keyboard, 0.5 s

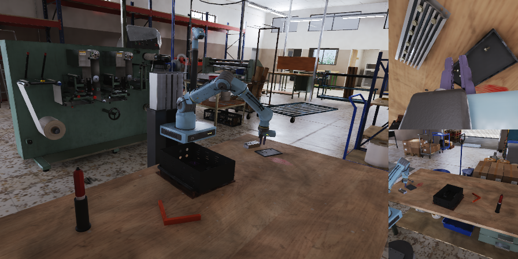R 460 511 1531, 3 99 16, 98 0 -17, 10. Base. Camera 559, 1 28 96, 100 -4 0

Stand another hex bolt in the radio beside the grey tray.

> d4 f4 s26 k6 q19
